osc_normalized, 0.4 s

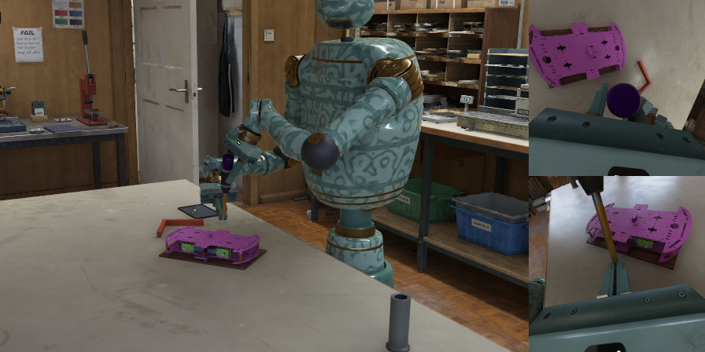R 398 -133 68, 22 83 -51, 97 -26 0, 2. L 422 -57 209, 41 -27 -87, 21 -90 37, 31. Base. Camera 1178 1574 626, -46 -86 -23, -88 47 1

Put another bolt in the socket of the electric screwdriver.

[0.000, 0.000, 0.000, 0.000, 0.000, 0.000, 1.00, 0.000, 0.000, 0.000, 0.000, 0.000, 0.000, 0.61, 0.000, 0.000, 0.000]
